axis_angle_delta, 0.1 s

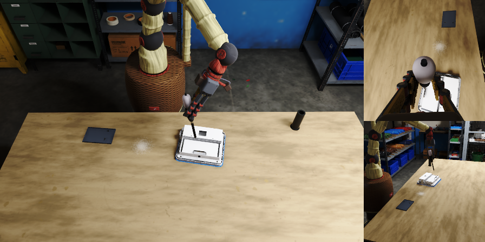R 574 200 1052, 20 -46 -86, -98 -10 -17, 29. Base. Camera 1373 171 1893, -66 0 -75, 0 100 0

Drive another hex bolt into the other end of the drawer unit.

position: 1.7 5.4 -1.2; rotation: -0.71 0.36 0.61 5.8; gripper: 0.0
